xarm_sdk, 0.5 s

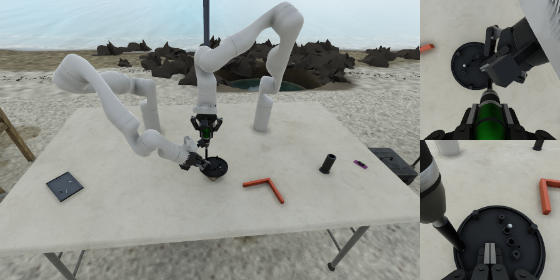R 428 -41 80, -29 69 -66, 92 40 0, 0. L 383 -37 217, 1 0 -100, -18 -98 0, 30. Camera 1085 -98 741, -78 9 -62, 9 100 2
right.set_servo_cartesian([427.9, -41.0, 80.1, 179.6, -48.4, 113.7])
right.set_gripper_position(0)
left.set_servo_cartesian([383.2, -36.6, 217.3, -179.7, -0.5, -10.2])
left.set_gripper_position(297)

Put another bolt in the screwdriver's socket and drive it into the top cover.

right.set_servo_cartesian([426.0, -41.2, 73.5, 180.2, -48.2, 113.3])
left.set_servo_cartesian([384.2, -37.7, 212.0, -179.7, -0.4, -10.2])
left.set_gripper_position(1)
